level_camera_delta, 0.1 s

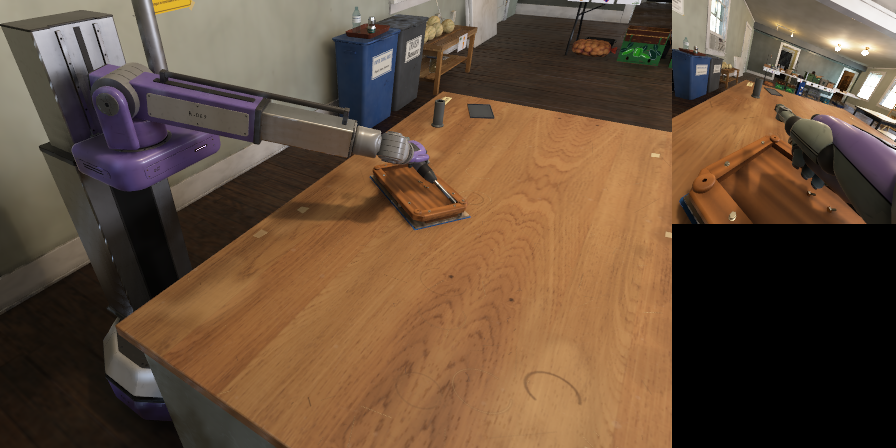R 200 633 1201, -4 88 47, 76 -28 58, 0, tips 66 95 79, 22 33 68, 5 33 72, -11 30 73, -28 42 76. Base. Camera 698, -1 58 82, 100 2 0

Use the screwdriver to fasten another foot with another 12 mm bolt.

R492501493488491514500t499501500i500501496m500500494r500501496l500500499 B500500500
